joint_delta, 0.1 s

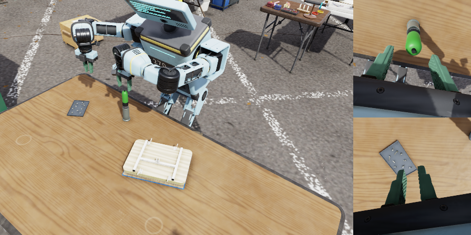R joints 102 69 -63 123 95 -106 39, 398 -331 260, -1 -1 -100, -26 97 0, 20. L joints 118 -2 -86 99 94 -94 101, 362 -94 238, 0 1 -100, 1 -100 -1, 60. Torso joints 428. Base. Camera 1232 803 1094, -64 -40 -65, -58 81 7

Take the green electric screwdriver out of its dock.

L481496483500479514502500 B500500500
